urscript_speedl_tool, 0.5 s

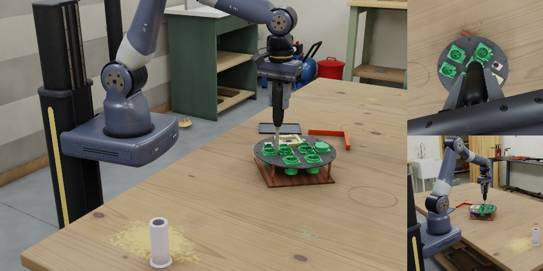R 196 429 1287, 0 100 0, -81 0 58, 31. Base. Camera 652, -1 38 93, 100 2 0

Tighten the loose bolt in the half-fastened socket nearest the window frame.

speedl(in_tool([-0.010, 0.003, -0.052, 0.00, 0.00, 0.02]), a=5)
rq_move(255)
set_base([0.000, 0.000, 0.000])
